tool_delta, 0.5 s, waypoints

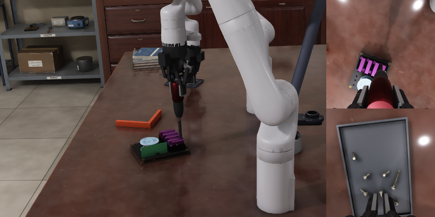R 79 736 2223, 0 100 0, 51 0 86, 8. L 8 546 1572, 1 100 2, 64 1 -77, 38. Camera 1524, -2 36 93, 100 7 0

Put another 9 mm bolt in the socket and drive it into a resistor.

R500500502500500500493 L501502501500500500490
